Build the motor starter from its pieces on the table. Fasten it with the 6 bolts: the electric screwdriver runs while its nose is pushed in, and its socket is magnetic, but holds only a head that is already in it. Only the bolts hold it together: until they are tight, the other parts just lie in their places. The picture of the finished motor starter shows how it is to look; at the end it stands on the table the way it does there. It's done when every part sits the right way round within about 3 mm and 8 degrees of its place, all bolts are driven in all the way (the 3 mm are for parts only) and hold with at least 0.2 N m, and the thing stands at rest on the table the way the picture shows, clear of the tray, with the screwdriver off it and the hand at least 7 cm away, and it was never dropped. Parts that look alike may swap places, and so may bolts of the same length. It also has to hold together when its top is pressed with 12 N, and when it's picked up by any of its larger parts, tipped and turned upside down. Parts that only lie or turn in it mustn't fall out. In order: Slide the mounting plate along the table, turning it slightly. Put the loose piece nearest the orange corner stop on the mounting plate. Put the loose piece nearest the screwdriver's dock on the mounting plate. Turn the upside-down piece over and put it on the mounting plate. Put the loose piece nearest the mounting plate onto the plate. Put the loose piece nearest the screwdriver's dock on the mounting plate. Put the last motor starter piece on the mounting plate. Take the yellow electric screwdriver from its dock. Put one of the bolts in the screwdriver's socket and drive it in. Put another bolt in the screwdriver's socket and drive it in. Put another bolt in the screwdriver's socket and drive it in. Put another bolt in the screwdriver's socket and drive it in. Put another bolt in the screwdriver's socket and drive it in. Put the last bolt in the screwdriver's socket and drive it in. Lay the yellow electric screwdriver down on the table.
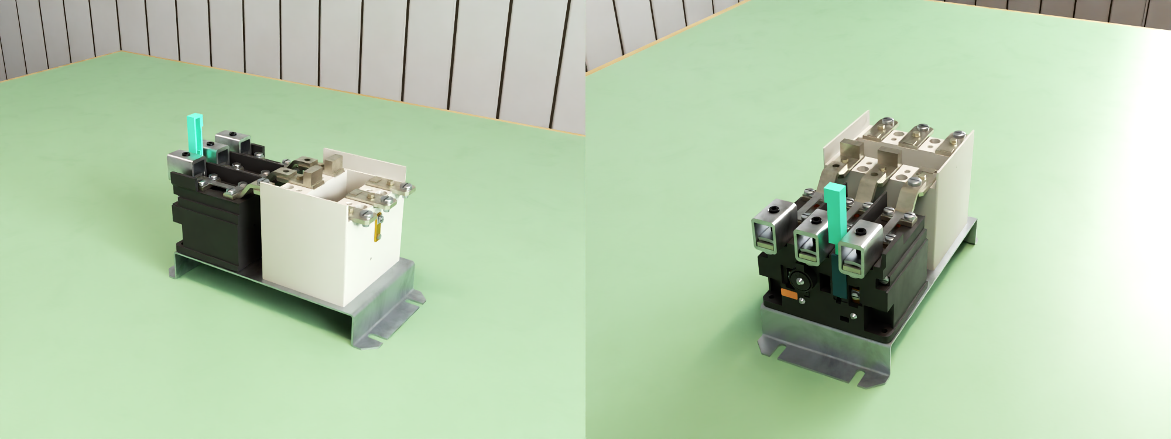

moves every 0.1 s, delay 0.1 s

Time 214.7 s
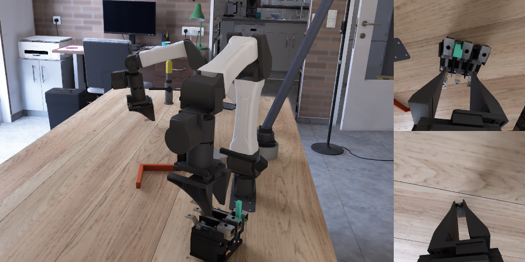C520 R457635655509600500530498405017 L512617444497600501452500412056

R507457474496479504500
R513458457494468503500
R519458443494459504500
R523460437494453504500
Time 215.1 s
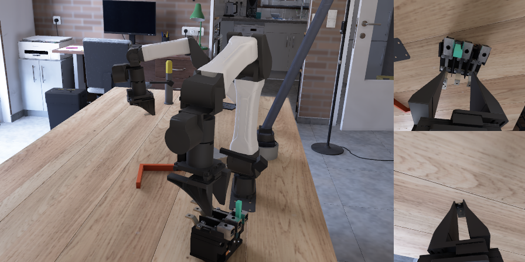C520 R457628649506600500544497410017 L512617444497600501452500412056

R528464437494451503500
R529469441495451503500
R530472445495451503500
R532474446495450503500
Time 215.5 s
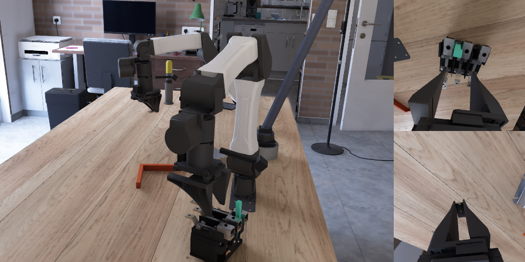C520 R463619630502600498579497439017 L512617444497600501452500412056

R533473447494450504500
R534472447494450504500
R536472448494450505500
R537472450494450505500
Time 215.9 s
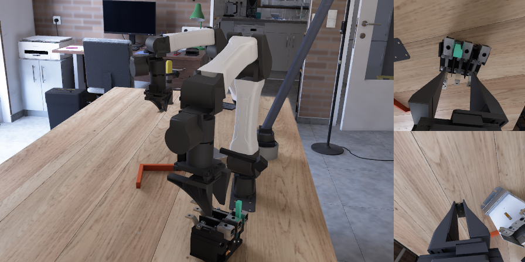C520 R473612611500600495599499486017 L512617444497600501452500412056

R541473453494450504500
R542474454493450505500
R540475451491453507500
R536478448489456510500
